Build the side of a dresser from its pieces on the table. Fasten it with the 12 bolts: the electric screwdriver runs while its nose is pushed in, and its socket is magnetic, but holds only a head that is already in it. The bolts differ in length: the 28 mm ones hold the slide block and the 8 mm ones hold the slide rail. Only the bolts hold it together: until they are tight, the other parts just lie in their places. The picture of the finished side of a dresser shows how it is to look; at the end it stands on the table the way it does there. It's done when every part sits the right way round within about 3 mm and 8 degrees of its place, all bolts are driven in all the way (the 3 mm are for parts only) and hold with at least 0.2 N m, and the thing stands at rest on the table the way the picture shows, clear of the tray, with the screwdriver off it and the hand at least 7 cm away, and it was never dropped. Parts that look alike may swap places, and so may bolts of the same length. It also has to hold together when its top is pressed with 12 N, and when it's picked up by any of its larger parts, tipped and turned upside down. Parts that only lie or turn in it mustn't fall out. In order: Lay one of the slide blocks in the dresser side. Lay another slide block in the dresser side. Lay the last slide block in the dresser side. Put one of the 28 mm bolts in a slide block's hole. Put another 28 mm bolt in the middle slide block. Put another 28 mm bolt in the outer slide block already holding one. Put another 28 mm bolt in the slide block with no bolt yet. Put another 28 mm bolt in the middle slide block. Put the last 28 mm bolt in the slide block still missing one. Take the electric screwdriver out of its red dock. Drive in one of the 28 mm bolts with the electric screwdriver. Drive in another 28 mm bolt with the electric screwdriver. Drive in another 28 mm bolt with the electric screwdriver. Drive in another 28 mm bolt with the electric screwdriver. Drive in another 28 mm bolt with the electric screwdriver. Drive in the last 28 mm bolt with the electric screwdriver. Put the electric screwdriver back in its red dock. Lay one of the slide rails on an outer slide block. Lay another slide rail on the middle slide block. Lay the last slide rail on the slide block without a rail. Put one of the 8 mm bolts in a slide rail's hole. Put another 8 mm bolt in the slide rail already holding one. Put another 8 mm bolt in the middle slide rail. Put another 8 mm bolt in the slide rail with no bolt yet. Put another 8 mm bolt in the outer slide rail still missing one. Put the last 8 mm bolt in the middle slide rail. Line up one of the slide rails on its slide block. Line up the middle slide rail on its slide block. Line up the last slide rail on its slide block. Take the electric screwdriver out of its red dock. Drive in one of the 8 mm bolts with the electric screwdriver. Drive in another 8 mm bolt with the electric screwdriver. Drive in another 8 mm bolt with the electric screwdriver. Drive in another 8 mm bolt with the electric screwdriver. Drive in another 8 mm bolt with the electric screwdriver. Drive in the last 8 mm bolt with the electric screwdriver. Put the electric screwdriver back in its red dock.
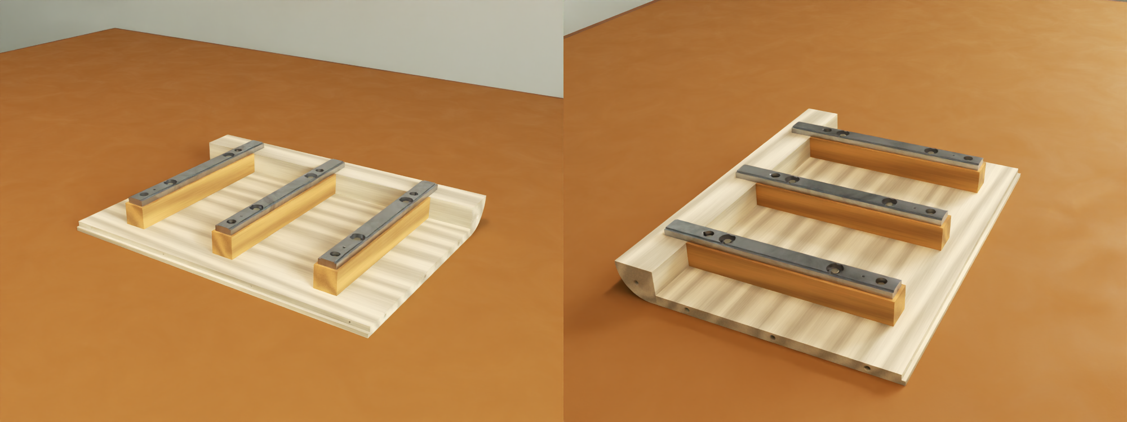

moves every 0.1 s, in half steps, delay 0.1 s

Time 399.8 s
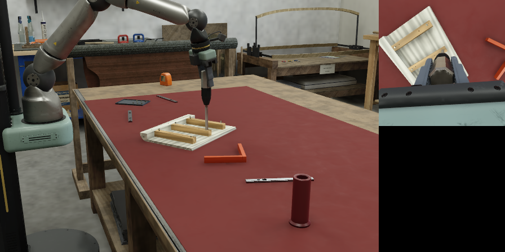C516 R518573644521597510550498414033e421494656

R477502487509500487500
R472504484510500485500
R471504483510500485500
R471506483508502484500
R471508483508500484500
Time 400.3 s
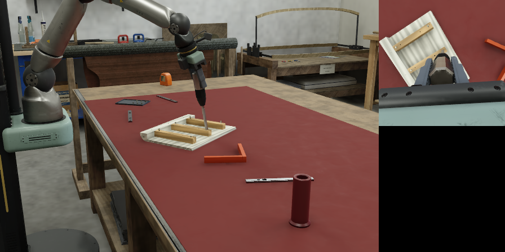C516 R511573640538591519550497413032e409486650

R471510483510500485500
R472510484510500485500
R474510485506500487500
R477506487506500492500
R483502489503500495500
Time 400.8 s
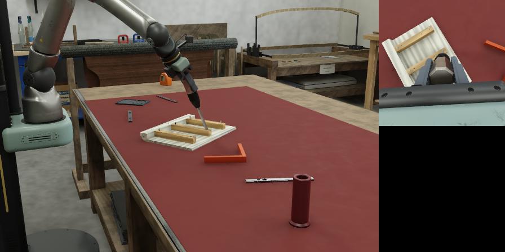C516 R504575636553580527549498413033e400483644

R489490495
R499476504498498503500
R516464520496498507500
R533460534492496512500
R551462550490494515500
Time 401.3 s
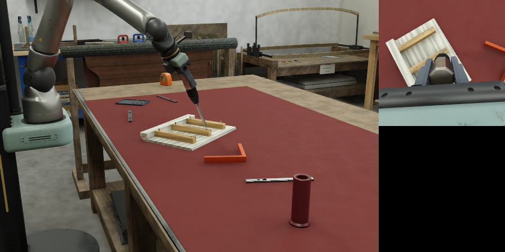C516 R506568640548584526551498414033e401482647

R562468558489494519500
R569474565487494520500
R572484569487494520500
R572494569487494520500
R568504567487494520500
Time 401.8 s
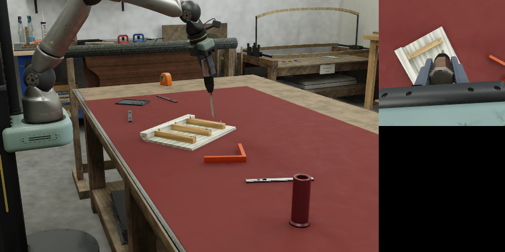C516 R524563657528594517557498418033e420494656

R559514559487496516500
R544522542491496511500
R527520525496498507500
R512514511
R502504501
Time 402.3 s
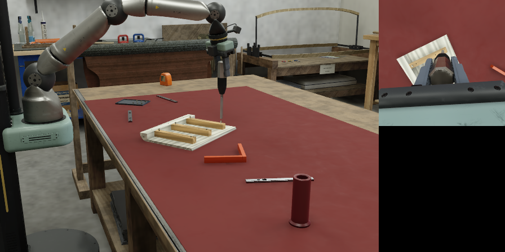C516 R535569668518598511559498419033e435508662

R499500497
hold
hold
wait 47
R497500498
R495502497
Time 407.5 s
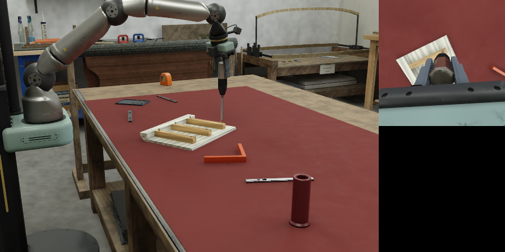C516 R534569667518598511559498419033e435508662

R495502497
R495502497
R497502498
R498502499
R500502500
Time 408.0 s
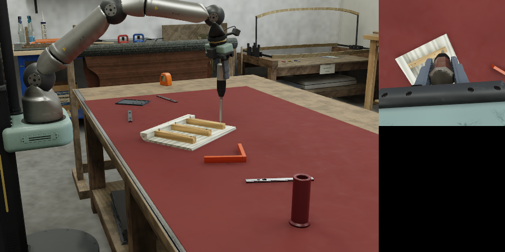C516 R534570666518598511559498419033e434507662

R498504499
R500506500
R500508500499500502500
R500508500
R501510498
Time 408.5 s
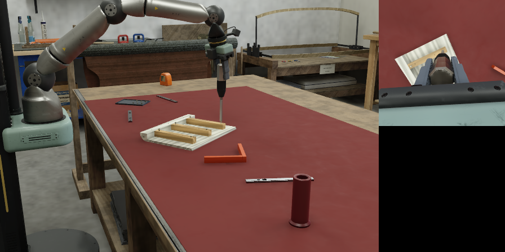C516 R534571666518598511559498419033e434507662

R499510497
R499512497
hold
hold
R500508500
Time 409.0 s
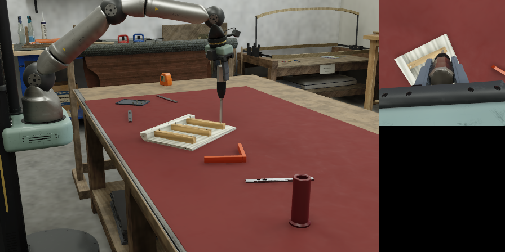C516 R534572666518598511559499419033e434507662

R500510500
hold
R500510500
hold
R500510500
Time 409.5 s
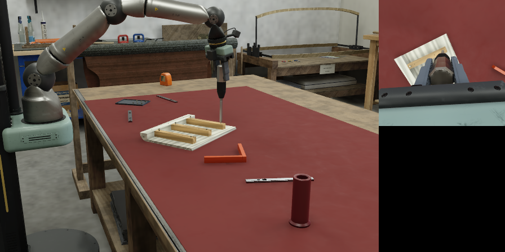C516 R534572666518598511559498419033e434507662

hold
R500510500
hold
R500512500
hold
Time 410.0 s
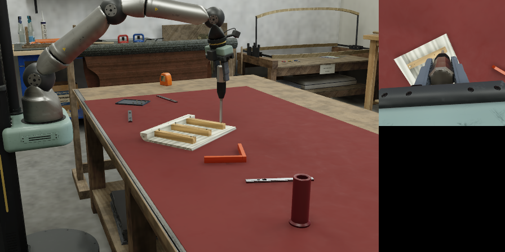C516 R534572666518598511559498419033e434507662

hold
hold
R500512500
hold
R500512500
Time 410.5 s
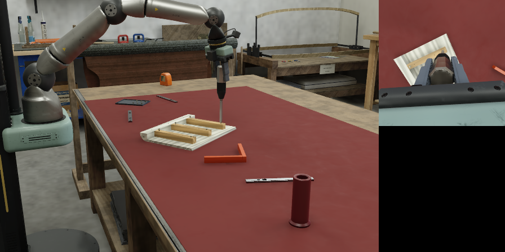C516 R534573666518598511559498419033e434507662

hold
R500512500
hold
R500512500
hold
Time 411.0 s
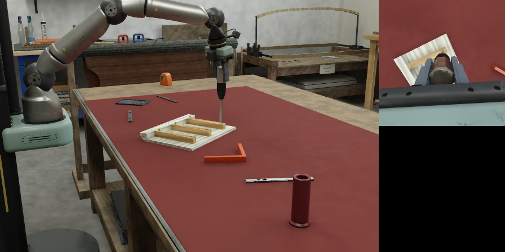C516 R534573666518598511559498419033e434507662

R500514500
hold
hold
R500514500
hold
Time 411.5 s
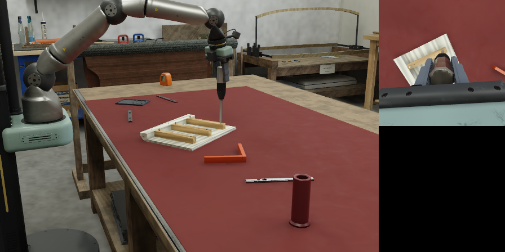C516 R534573666518598511559498419033e434507662

hold
R501514498
hold
R500514500
R500516500
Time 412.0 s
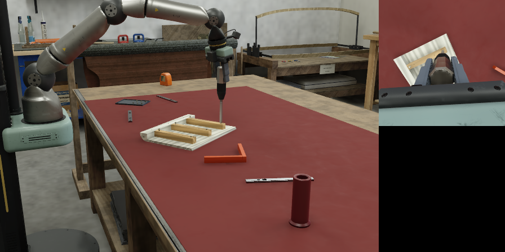C516 R534573666518598511559498419033e434507662

hold
hold
hold
hold
hold
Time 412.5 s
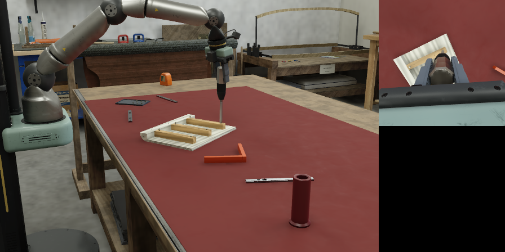C516 R534573666518598511559498419033e435507662

hold
hold
hold
hold
hold
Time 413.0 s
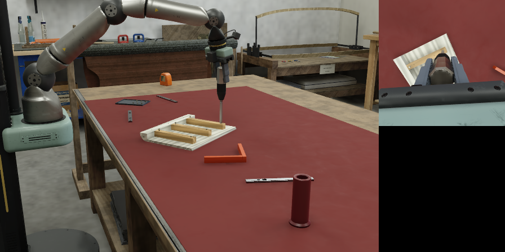C516 R534574666518598511559498419033e435507662

hold
hold
hold
hold
hold
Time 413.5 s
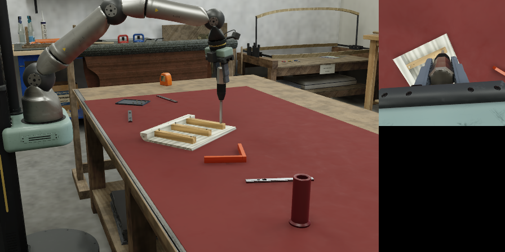C516 R534574666518598511559498419033e435507662

hold
hold
hold
hold
hold
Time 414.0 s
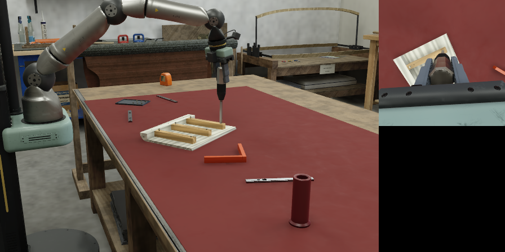C516 R534574666518598511559498419033e435507662

hold
hold
hold
hold
hold
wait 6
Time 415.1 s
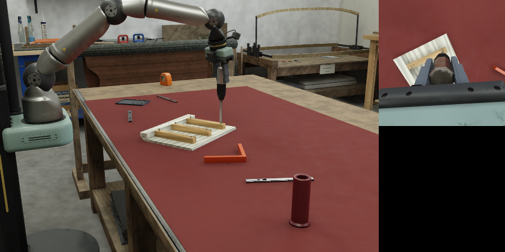C516 R534574666518598511559498419033e435507662

hold
hold
hold
hold
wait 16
R500510500
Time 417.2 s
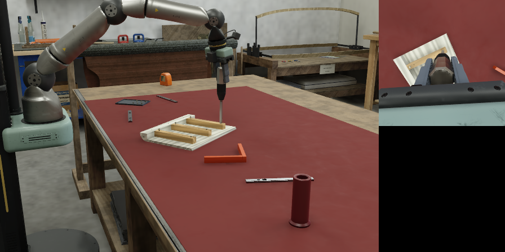C516 R534574666518598511559498419033e435507662

R498506499
R497502498501500498500
R490500493503500495500
R483500489507500490500e470466494
R478502483510500485500
